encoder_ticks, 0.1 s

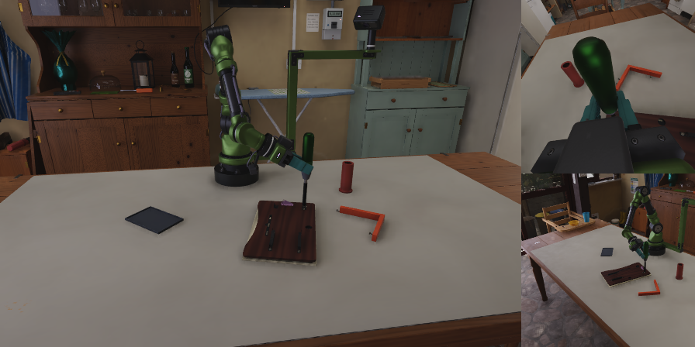R joints 30 19 32 131 49 66 -158, 307 184 149, 2 86 -50, 100 -2 0, 33. Camera 1257 -93 507, -92 14 -36, 15 99 0
2388,2266,2410,3540,2607,2801,246,33

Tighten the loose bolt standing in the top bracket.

2387,2274,2409,3541,2612,2794,240,0
